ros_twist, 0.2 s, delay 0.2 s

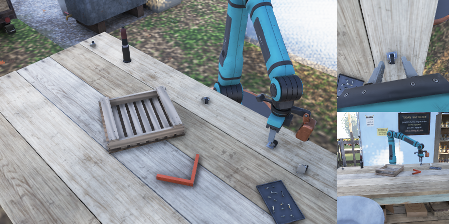R 340 387 60, -4 3 -100, -99 -17 4, 48. Base. Camera 1161 638 889, -52 -52 -68, -70 72 -1

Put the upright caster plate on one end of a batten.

twist: {linear: {x: 0.000, y: 0.000, z: 0.000}, angular: {x: 0.00, y: 0.00, z: 0.00}}
gripper: {position: 0.048}
cmd_vel: {linear: {x: 0.000, y: 0.000}, angular: {z: 0.00}}
